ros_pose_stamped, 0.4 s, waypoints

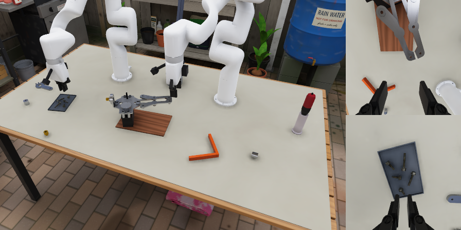R 386 -494 88, 0 0 -100, 0 -100 0, 15. L 357 146 215, -5 3 -100, -99 -10 4, 61. Camera 1285 499 881, -72 -28 -64, -37 93 0
right_pose: {position: {x: 0.3863, y: -0.4940, z: 0.0876}, orientation: {x: 1.000, y: 0.001, z: -0.002, w: 0.000}}
right_gripper: {position: 0.0153}
left_pose: {position: {x: 0.3568, y: 0.1458, z: 0.2145}, orientation: {x: 0.742, y: -0.669, z: -0.028, w: 0.004}}
left_gripper: {position: 0.0612}

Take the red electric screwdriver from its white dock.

right_pose: {position: {x: 0.3864, y: -0.4939, z: 0.0877}, orientation: {x: 1.000, y: 0.001, z: -0.002, w: 0.000}}
left_pose: {position: {x: 0.3967, y: 0.2580, z: 0.2496}, orientation: {x: 0.556, y: -0.829, z: -0.062, w: 0.014}}
left_gripper: {position: 0.0648}
